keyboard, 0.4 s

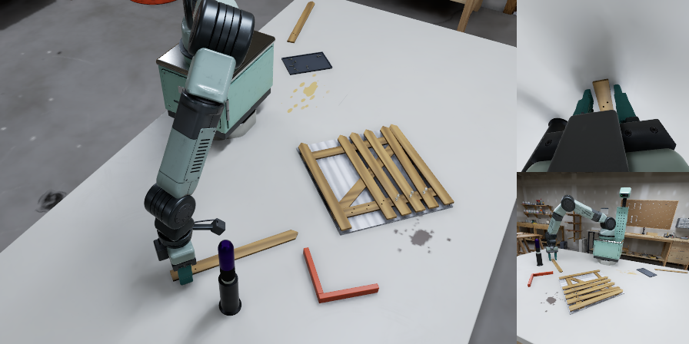R -165 945 608, 0 100 0, -38 0 92, 40. Camera 958, 0 72 69, 100 0 0

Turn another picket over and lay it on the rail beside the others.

> f3
